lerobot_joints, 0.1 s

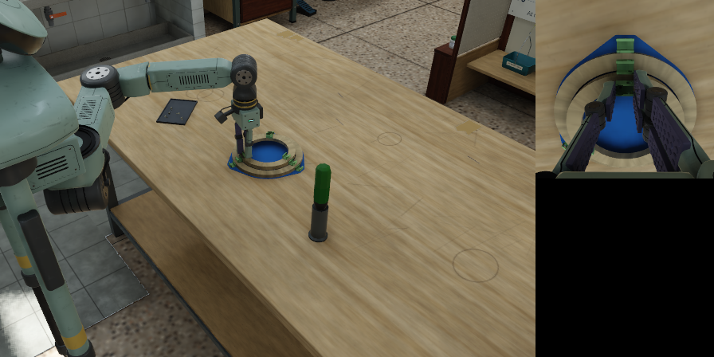R joints -62 94 86 99 85 94 157, 733 110 46, 0 0 -100, 25 97 0, 20. Torso joints 580. Base. Camera 8 -901 927, 49 61 -62, 78 -62 0
{"j1.pos": -61.7, "j2.pos": 93.9, "j3.pos": 85.7, "j4.pos": 98.5, "j5.pos": 85.3, "j6.pos": 93.8, "j7.pos": 157.1, "grip.pos": 16, "t1.pos": 580.2, "forward.pos": 0.0, "left.pos": 0.0, "turn_left.pos": 0.0}

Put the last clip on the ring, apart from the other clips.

{"j1.pos": -61.8, "j2.pos": 93.8, "j3.pos": 85.9, "j4.pos": 98.6, "j5.pos": 85.4, "j6.pos": 93.7, "j7.pos": 157.1, "grip.pos": 28, "t1.pos": 580.0, "forward.pos": 0.0, "left.pos": 0.0, "turn_left.pos": 0.0}
